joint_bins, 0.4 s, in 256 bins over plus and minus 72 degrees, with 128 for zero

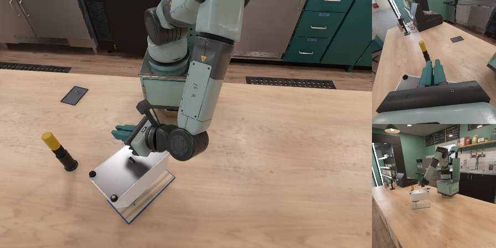R joints -36 48 -29 109 -37 71 -36, 379 -113 263, -32 -87 -38, -94 34 0, 8. Camera 726 97 756, -62 -5 -78, -8 100 1

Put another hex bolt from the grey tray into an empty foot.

116 140 133 109 139 155 131 0
